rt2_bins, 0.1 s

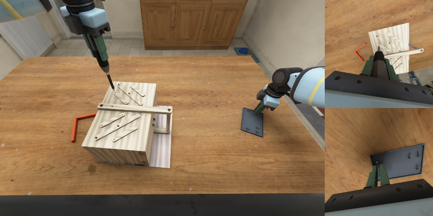R 589 -478 31, 0 0 -100, -92 40 0, 9. L 578 194 340, 0 0 -100, -51 -86 0, 29. Base. Camera 180 0 568, 62 0 -78, -1 -100 0

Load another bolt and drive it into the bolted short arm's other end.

0 128 127 126 128 128 127 234 128 128 126 128 128 128 255 128 128 128
